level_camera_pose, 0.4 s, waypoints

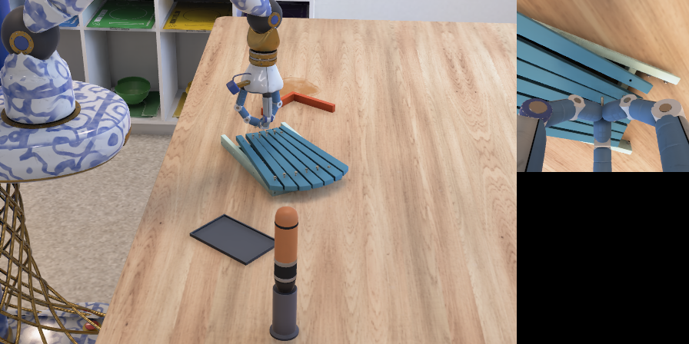R 4 825 1711, -3 100 -3, -28 2 96, 0, tips 0 -9 132, 7 3 132, -7 4 132. Base. Camera 903, 0 48 88, 100 0 0
R501706678497600497472502596000t500500500i500500500m500500500 B500500500

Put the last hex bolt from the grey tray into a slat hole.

R508706676500600494524505597000t500504496i497497497m502498498
